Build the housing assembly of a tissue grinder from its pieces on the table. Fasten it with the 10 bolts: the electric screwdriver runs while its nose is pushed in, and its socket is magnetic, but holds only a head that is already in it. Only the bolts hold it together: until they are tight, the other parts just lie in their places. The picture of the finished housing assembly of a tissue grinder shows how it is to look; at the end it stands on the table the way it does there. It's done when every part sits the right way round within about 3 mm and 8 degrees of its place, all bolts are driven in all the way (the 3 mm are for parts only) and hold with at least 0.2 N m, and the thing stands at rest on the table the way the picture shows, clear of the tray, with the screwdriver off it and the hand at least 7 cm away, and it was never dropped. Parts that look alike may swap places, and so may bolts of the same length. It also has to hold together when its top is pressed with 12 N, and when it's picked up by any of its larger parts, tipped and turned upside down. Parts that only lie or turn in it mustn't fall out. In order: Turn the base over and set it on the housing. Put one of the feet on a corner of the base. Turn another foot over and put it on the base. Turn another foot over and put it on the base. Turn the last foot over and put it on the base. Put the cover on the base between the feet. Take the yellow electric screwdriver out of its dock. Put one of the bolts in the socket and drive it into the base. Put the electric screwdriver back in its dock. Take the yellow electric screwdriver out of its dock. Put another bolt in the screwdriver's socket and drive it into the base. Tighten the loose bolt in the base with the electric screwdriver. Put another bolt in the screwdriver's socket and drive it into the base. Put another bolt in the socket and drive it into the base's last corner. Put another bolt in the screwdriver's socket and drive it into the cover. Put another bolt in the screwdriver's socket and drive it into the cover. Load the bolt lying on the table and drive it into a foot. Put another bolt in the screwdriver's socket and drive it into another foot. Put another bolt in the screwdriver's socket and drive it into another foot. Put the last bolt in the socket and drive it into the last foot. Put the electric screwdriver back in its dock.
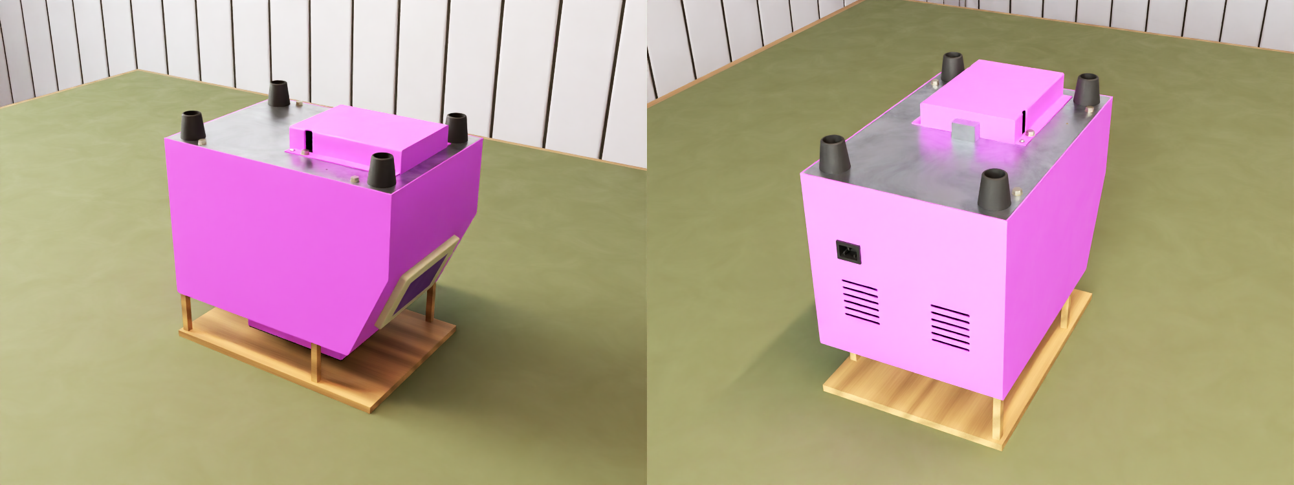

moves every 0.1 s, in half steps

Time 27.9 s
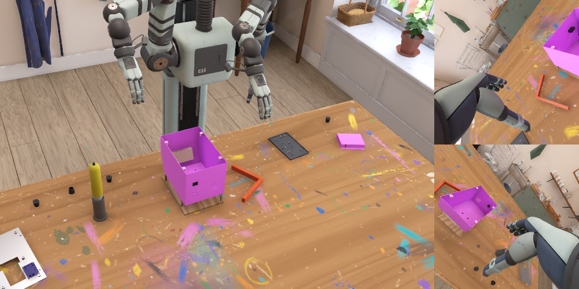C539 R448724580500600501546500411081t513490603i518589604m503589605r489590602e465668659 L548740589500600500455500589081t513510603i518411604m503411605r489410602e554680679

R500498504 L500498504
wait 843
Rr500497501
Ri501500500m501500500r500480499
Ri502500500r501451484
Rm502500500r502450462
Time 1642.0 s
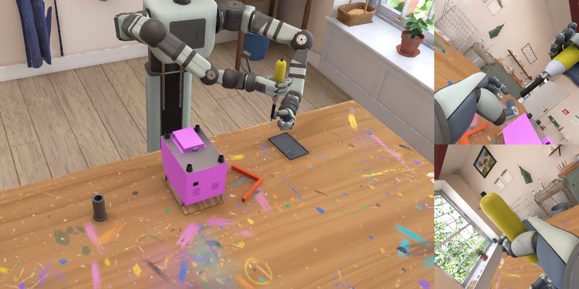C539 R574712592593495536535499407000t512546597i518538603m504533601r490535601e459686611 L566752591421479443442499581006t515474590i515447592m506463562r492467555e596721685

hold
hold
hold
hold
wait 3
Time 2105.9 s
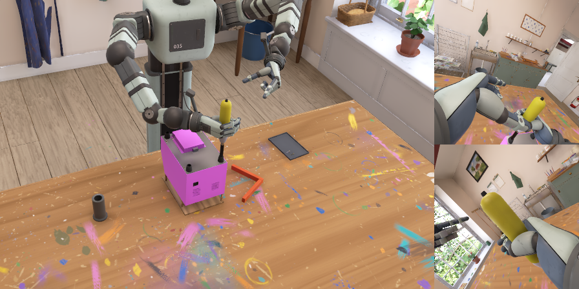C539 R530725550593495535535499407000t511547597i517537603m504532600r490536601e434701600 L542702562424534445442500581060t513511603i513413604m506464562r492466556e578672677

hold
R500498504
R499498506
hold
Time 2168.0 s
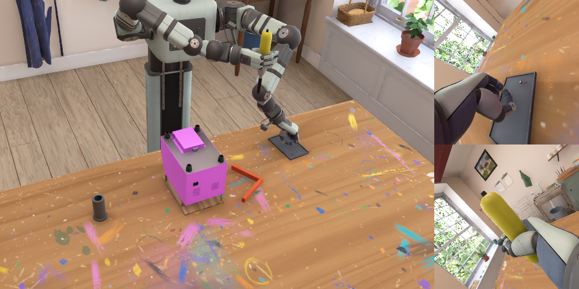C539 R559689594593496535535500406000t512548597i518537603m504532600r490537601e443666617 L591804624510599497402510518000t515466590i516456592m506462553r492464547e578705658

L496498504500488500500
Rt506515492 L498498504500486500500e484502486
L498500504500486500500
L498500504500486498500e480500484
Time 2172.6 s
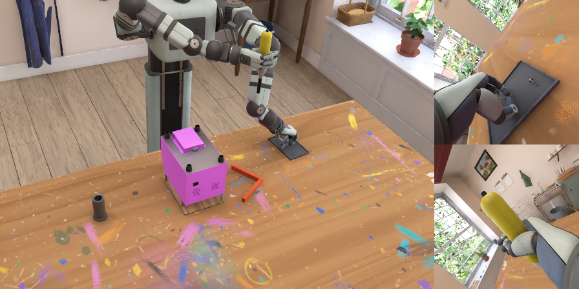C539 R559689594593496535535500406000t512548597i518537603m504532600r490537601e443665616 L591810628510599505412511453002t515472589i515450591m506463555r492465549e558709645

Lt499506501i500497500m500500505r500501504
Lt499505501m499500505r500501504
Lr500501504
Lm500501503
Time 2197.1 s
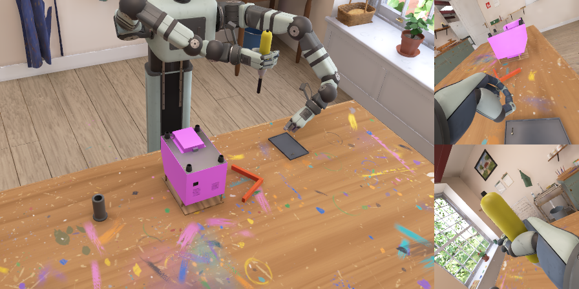C539 R559689594593496535535500406000t512548597i518537603m504532600r490537600e443665616 L584780616459589521554505584000t515466590i517455591m505463553r492464547e589701671

L489484489509486513500
L489486489507486513500
L489488489507486513500
L489488491507486513500
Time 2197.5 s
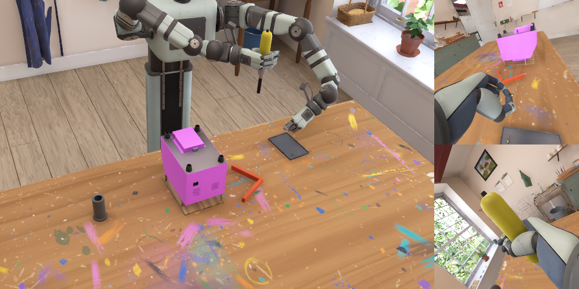C539 R559689594593496535535500406000t512548597i518537603m504532600r490537600e443665616 L582777613447582522543504590000t515466590i517455591m505463553r492464547e590704673

L489488493505486513500
L489488493503488514500
L491488493503488512500
L491488493505488512500
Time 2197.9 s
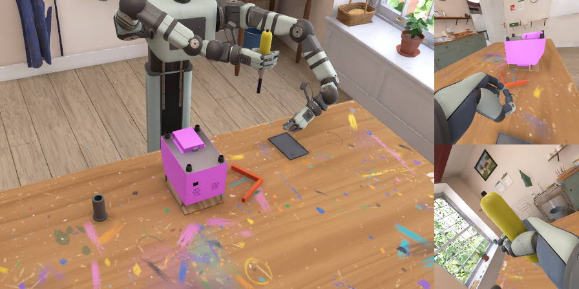C539 R559689594593496535535500406000t512548597i518537603m504532600r490537600e443665616 L580774611437575519534504594000t515466590i517455591m505463553r492464547e592706675

L489488491505488512500
L489488491505488513500
L489488493503488514500
L489488495503488512500
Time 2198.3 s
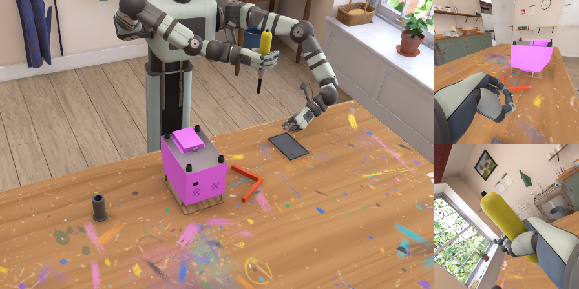C539 R559689594593496535535500406000t512548597i518537603m504532600r490537600e443665616 L578772609428568516525503597000t515466590i517455591m505463553r492464547e593707676

L489488493503488512500
L489488493503488512500
L489490495503488512500
L489490495501488512500
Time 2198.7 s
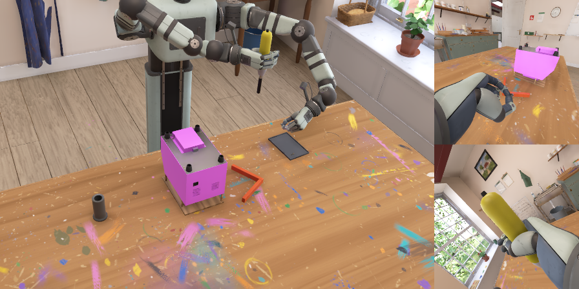C539 R559689594593496535535500406000t512548597i518537603m504532600r490537600e443665616 L577770607421560511516502599000t515466590i517455591m505463553r492464547e593708678

L489490495501490512500
L491488495501490510500
L491490495501490510500
L489490493499490512500
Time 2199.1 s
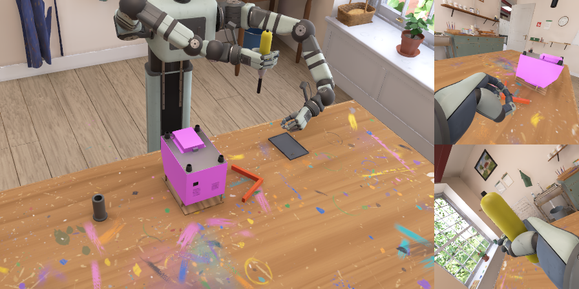C539 R559689594593496535535500406000t512548597i518537603m504532600r490537600e443665616 L575768605416553505508502600000t515466590i517455591m505463553r492464547e594708679

L489490493501490512500
L491490495501490510500
L491490495499490510500
L489490495501490512500
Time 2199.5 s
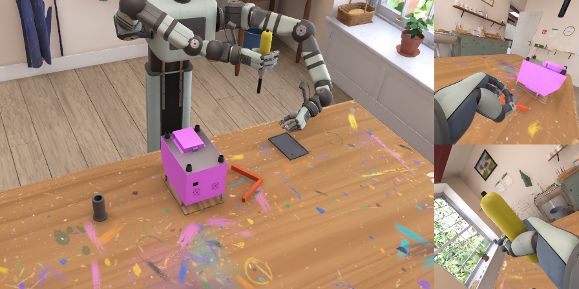C539 R559689594593496535535500406000t512548597i518537603m504532600r490537600e443665616 L574766603411546499500502600000t515466590i517455591m505463553r492464547e595709681

L489490495501488512500
L489490495501488512500
L491490493499490510500
L491490493499490510500
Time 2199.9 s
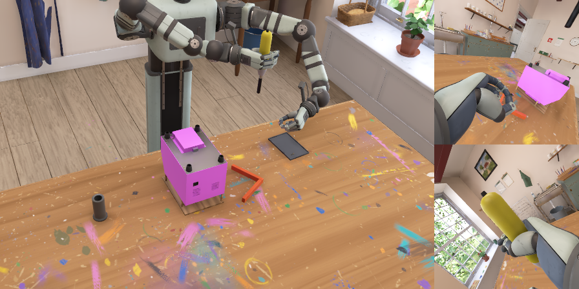C539 R559689594593496535535500406000t512548597i518537603m504532600r490537600e443665616 L572764601408538492492501600000t515466590i517455591m505463553r492464547e596709682

L489490495499490510500
L490490497499490510500
L491490495497490510500
L489490495497492510500
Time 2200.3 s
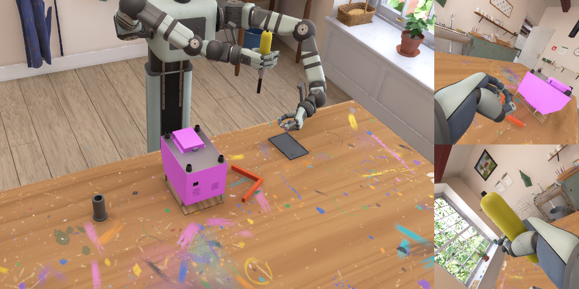C539 R559689594593496535535500406000t512548597i518537603m504532600r490537600e443665616 L571762599406530485484501599000t515466590i517455591m505463553r492464547e596710683

L489492495497492510500
L491490495497490510500
L491490495497490510500t502495497
L491490495499490510500
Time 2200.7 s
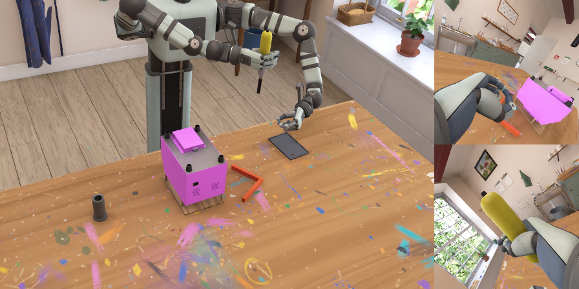C539 R559689594593496535535500406000t512548597i518537603m504532600r490537600e443665616 L570761597405522478478502597000t515466590i517455591m505463553r492464547e597711684

L489492495499490510500
L489490495497490510500
L489490495497490510500
L489490495497490510500
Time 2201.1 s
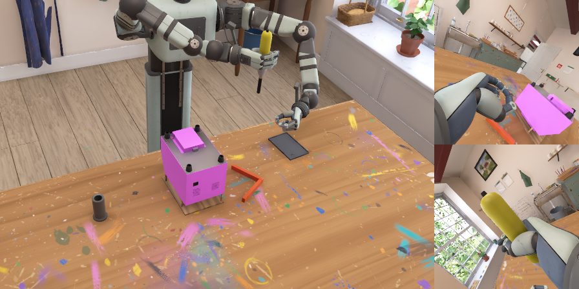C539 R559689594593496535535500406000t512548597i518537603m504532600r490537600e443665616 L568759595406514470470501595000t516466590i517455591m505463553r492464547e597712685

L492490497497490510500
L492490497497490510500
L491490495497492508500
L489492495497492508500
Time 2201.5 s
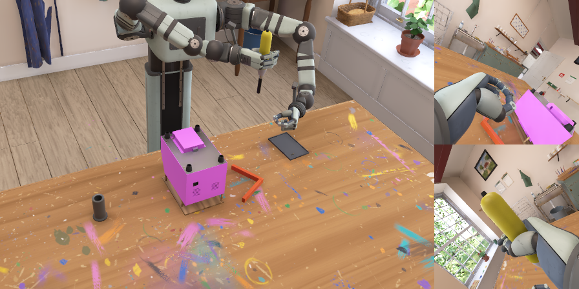C539 R559689594593496535535500406000t512548597i518537603m504532600r490537600e443665616 L567757594407506464464500593000t516466590i517455591m505463553r492464547e597713685

L489492495495490509500
L491492495495490509500
L491490495495492509500
L489492495495492509500t500495497
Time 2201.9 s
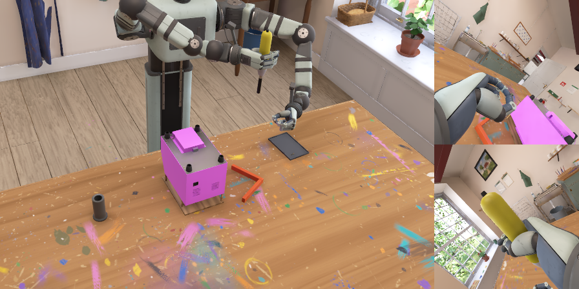C539 R559689594593496535535500406000t512548597i518537603m504532600r490537600e443665616 L566756592409500458458501591000t516466590i517455591m505463553r492464547e597715685

L489490495495490509500
L489490495495490509500
L491492495495492509500
L491492495495492509500
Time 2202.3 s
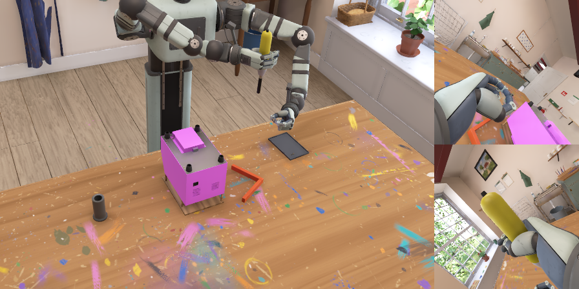C539 R559689594593496535535500406000t512548597i518537603m504532600r490537600e443665616 L564754590413491452451501587000t516466590i517455591m505463553r492464547e596717685

L489492495495490509500
L489492495495490509500
L490490497495492509500
L490492497497492508500
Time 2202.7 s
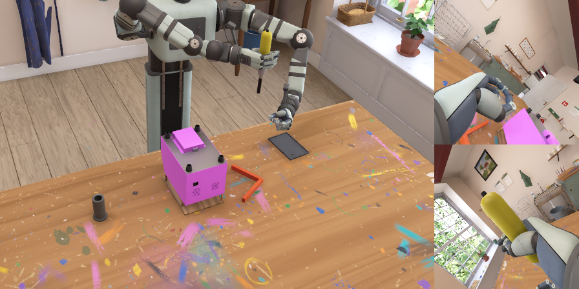C539 R559689594593496535535500406000t512548597i518537603m504532600r490537600e443665616 L563752589417485447446501584000t516466590i517455591m505463553r492464547e596720684

L492492497497492508500
L492494497497494506500
L494496499
L496496500498498500500
